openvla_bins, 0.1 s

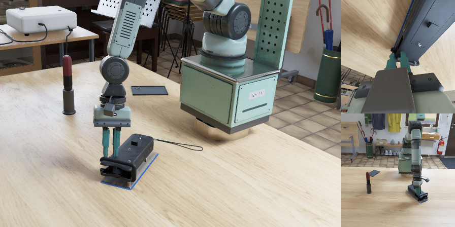R -163 103 1151, -7 98 19, 97 2 23, 16. Camera 1405, 6 -91 -40

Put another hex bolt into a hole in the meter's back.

128 128 128 128 128 128 57
